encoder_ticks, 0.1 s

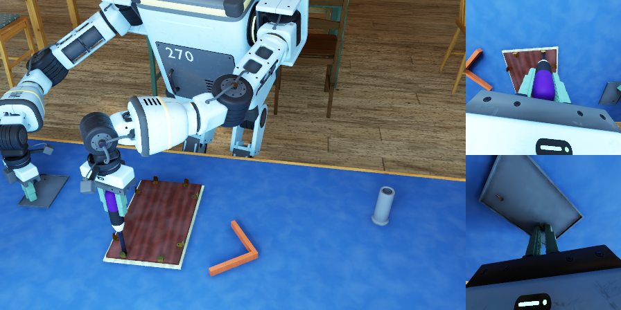R joints 71 40 -63 71 63 -81 44, 547 -330 15, 0 1 -100, 30 95 1, 9. L joints 96 3 -72 47 69 -94 42, 616 57 171, -1 0 -100, 0 -100 0, 32. Torso joints 462. Base. Camera 1200 628 878, -74 -34 -59, -42 91 0
2859,2500,1327,2861,2768,1122,2553,9,3141,2080,1229,2585,2829,982,2524,32,462,0,0,2048

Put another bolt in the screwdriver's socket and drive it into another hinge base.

2859,2500,1327,2861,2767,1123,2553,0,3138,2079,1227,2580,2828,986,2521,0,462,0,0,2048
